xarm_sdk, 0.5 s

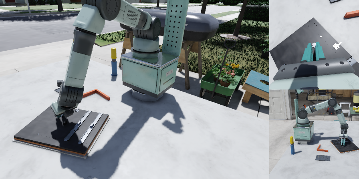R 482 -152 46, -6 -65 -76, -100 10 0, 15. Camera 778 489 527, -70 -53 -48, -61 79 3
arm.set_servo_cartesian([481.6, -151.5, 45.9, -179.9, -40.5, -95.8])
arm.set_gripper_position(137)

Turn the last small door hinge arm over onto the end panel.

arm.set_servo_cartesian([480.8, -150.6, 43.5, -179.9, -40.5, -95.7])
